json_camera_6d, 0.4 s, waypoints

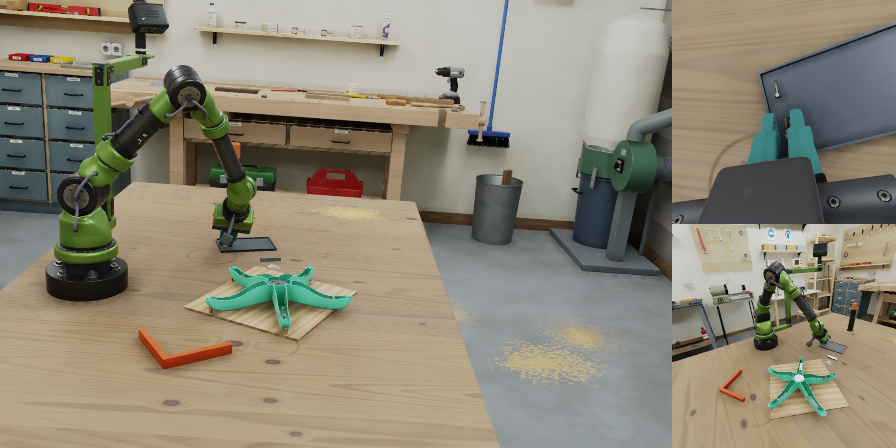R -285 40 1800, -29 55 78, 96 14 25, 12. Camera 626, 7 -95 -30
{"arm": {"position": [-0.285, 0.040, 1.800], "rotation": [-0.026, -0.823, 0.568, 0.956, 0.145, 0.254], "gripper": 0.012}}

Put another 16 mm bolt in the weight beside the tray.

{"arm": {"position": [-0.286, 0.047, 1.802], "rotation": [-0.025, -0.823, 0.567, 0.957, 0.145, 0.252], "gripper": 0.012}}
